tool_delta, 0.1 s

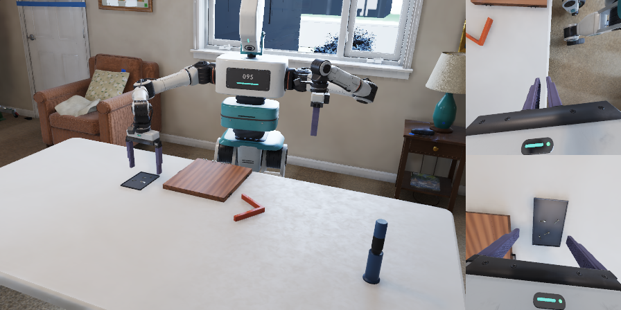R -341 709 1596, 2 100 3, -90 0 43, 126. L 342 532 1599, 0 100 0, 21 0 98, 16. Base. Camera 767, 1 37 93, 100 -3 0

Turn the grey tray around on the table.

R519512500499504494500 B500500500
